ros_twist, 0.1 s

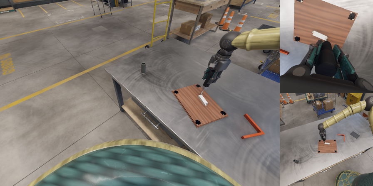R 716 -312 182, 0 -4 -100, 87 50 -2, 34. Camera 125 14 664, 63 12 -77, 19 -98 0

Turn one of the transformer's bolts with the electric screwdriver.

twist: {linear: {x: 0.000, y: 0.001, z: 0.000}, angular: {x: 0.00, y: 0.00, z: 0.00}}
gripper: {position: 0.000}
